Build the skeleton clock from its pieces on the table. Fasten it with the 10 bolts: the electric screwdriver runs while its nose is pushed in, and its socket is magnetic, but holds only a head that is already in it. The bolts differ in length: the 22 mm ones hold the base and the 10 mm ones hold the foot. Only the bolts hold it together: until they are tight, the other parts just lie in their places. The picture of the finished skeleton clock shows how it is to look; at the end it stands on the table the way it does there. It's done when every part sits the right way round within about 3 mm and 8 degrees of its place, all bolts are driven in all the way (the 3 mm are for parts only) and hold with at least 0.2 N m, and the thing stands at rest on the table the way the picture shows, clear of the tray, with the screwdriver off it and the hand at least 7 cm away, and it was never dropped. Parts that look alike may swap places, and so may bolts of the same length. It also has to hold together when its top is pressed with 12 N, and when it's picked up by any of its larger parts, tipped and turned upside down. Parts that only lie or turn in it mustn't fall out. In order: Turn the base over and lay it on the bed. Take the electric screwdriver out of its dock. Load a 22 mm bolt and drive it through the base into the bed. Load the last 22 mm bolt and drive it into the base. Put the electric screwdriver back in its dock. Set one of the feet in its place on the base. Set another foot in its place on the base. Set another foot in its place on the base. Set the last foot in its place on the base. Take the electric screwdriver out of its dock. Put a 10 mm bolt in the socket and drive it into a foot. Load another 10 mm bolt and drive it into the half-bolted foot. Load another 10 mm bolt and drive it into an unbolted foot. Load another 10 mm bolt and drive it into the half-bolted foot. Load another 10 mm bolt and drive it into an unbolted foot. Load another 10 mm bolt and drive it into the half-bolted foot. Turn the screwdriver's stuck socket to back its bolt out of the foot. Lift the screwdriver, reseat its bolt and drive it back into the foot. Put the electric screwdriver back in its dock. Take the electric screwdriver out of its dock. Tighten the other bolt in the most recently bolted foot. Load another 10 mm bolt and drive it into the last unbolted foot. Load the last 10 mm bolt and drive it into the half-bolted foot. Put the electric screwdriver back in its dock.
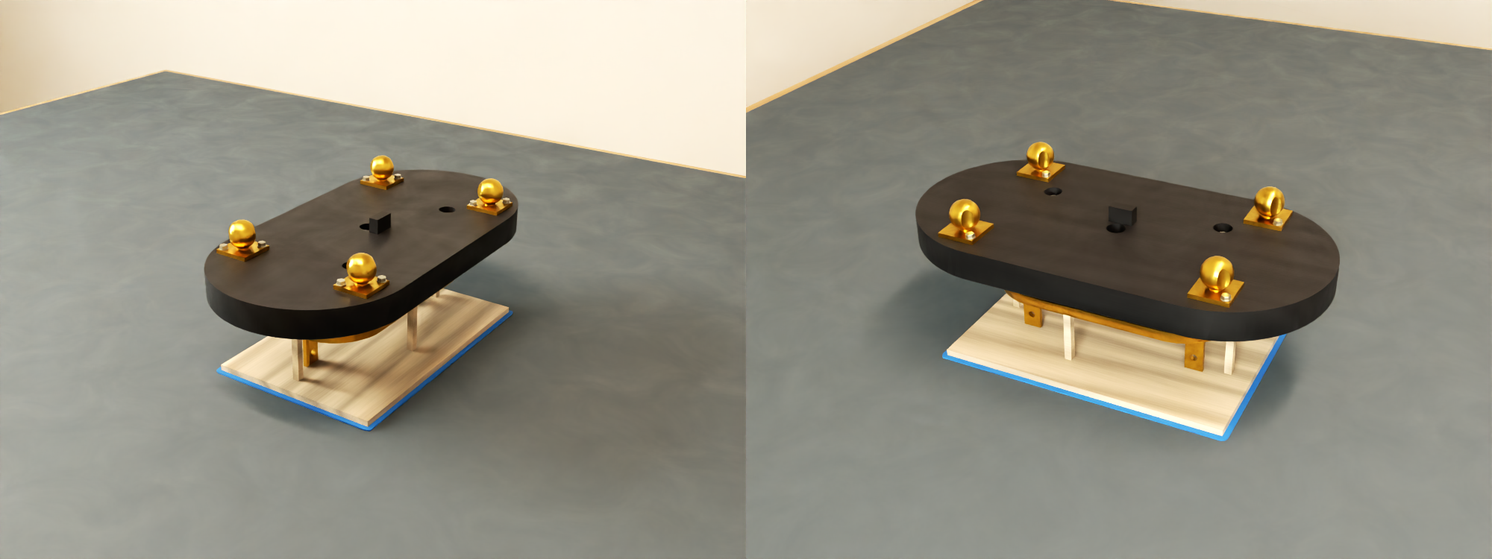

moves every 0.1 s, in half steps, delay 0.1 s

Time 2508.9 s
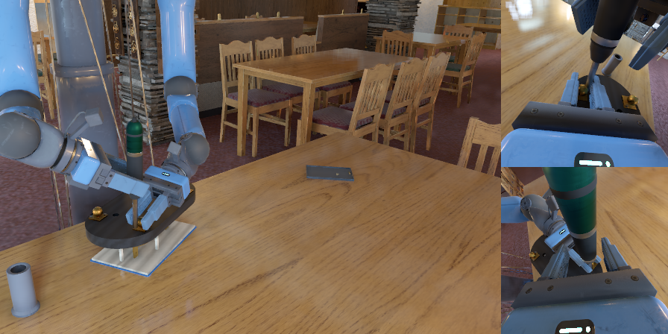C523 R450589453574552542545509411061e375569501 L448610450460536416408488538024e454573576

hold
hold
hold
hold
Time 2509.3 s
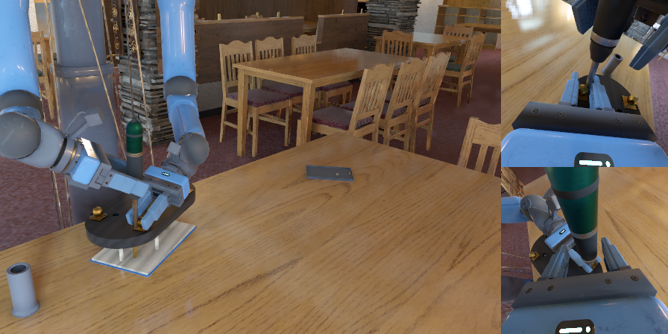C523 R450589453574552542545509411061e375569501 L448610450460536416408488538025e454573576

hold
hold
hold
hold
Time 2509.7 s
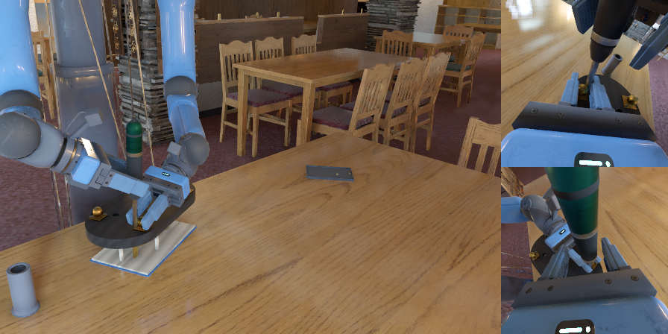C523 R450589453574552542545509411061e375569501 L448610450460536415408488538024e454573576

hold
hold
hold
hold
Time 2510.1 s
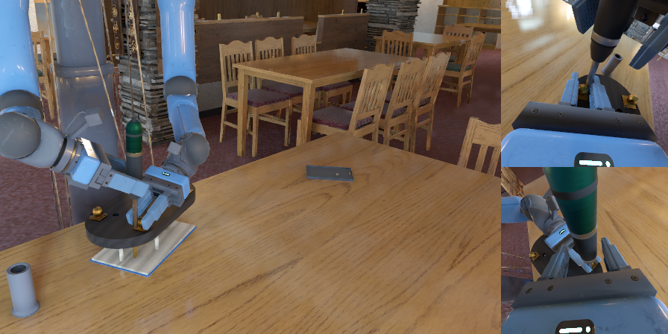C523 R450589453574552542545509411061e375569501 L448610450460536416408488538024e454573576

hold
hold
hold
hold
